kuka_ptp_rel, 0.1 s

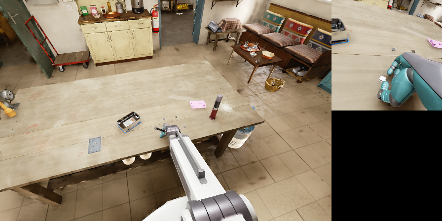R joints 3 63 15 5 -25 30, 620 12 10, 11 36 -93, 88 -47 -8, 6, tips 18 30 104, 18 66 105, 6 36 87, -8 32 78, -18 32 70. Torso joints 685. Base. Camera 30 149 905, 66 -19 -73, -27 -96 0

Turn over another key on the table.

PTP_REL {A1 0.00, A2 -0.07, A3 0.4, A4 0.01, A5 0.07, A6 -0.01}
GRIP(6.4)
